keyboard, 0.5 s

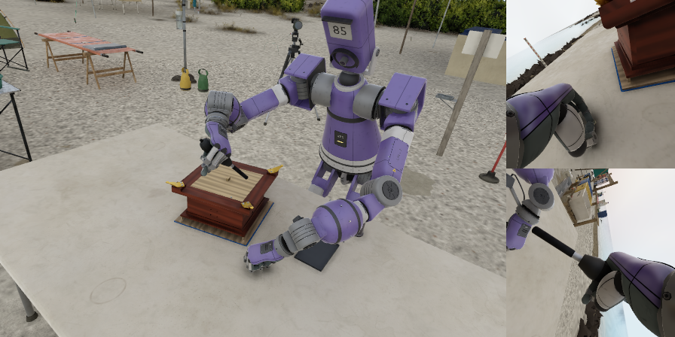R -96 451 758, -48 74 -46, 56 -15 -82, 0, tips 12 51 117, 20 32 117, 7 40 72, -10 38 69. L 69 768 744, -4 98 18, 100 4 0, 0, tips 18 -38 106, 20 -51 108, 7 -44 68, -10 -41 61. Base. Camera 763, 4 49 87, 100 -7 0

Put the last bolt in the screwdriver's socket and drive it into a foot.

R> d7 f4 s5 L> d4 r8 w5 i3 q5 j3
